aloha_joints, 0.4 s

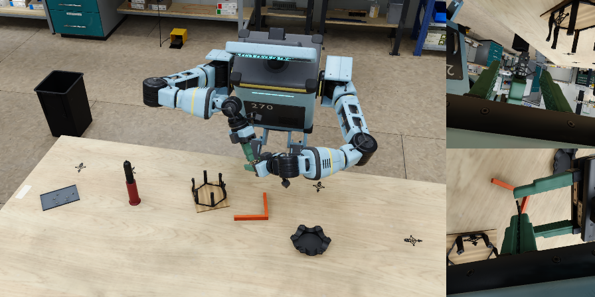R joints 133 38 -94 129 78 -64 137, 443 -43 964, 33 40 -85, 56 65 52, 2. L joints 106 23 -74 83 -49 79 -73, 456 -25 950, -55 -66 -52, 77 -64 0, 59. Torso joints 363. Base. Camera 1745 185 2098, -75 -19 -64, -23 97 -3
[1.841, 0.394, -1.292, 1.454, -0.857, 1.385, -1.282, 0.54, 2.317, 0.664, -1.637, 2.254, 1.361, -1.110, 2.390, 0.02, 0.363, 0.000, 0.000, 0.000]

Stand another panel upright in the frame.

[1.858, 0.423, -1.271, 1.419, -0.837, 1.440, -1.300, 0.60, 2.318, 0.663, -1.636, 2.254, 1.361, -1.110, 2.391, 0.00, 0.363, 0.000, 0.000, 0.000]
